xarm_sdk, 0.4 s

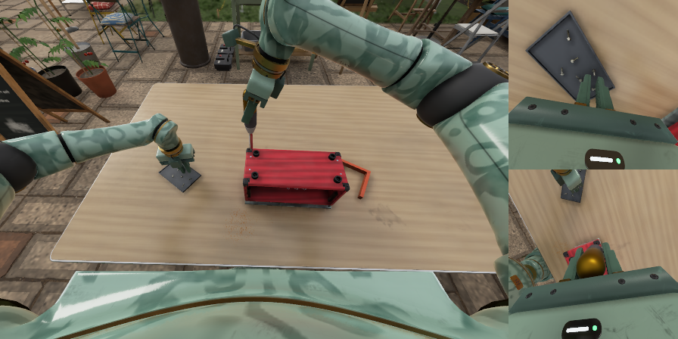R 498 16 304, 7 33 -94, 98 -19 0, 34. L 499 267 34, 0 0 -100, 15 -99 0, 11. Base. Head 0 57. Camera 140 0 590, 54 0 -84, 0 -100 0
right.set_servo_cartesian([497.7, 15.8, 304.4, 179.8, -19.8, 79.1])
right.set_gripper_position(261)
left.set_servo_cartesian([499.4, 267.1, 33.8, 179.9, 0.2, 8.4])
left.set_gripper_position(83)
base.move(0.0, 0.0, 0.0)
head.move(0.0, 57.1)

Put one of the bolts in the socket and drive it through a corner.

right.set_servo_cartesian([497.6, 16.0, 299.6, 179.8, -19.8, 79.1])
right.set_gripper_position(184)
left.set_servo_cartesian([499.3, 267.0, 33.9, 179.9, 0.2, 8.4])
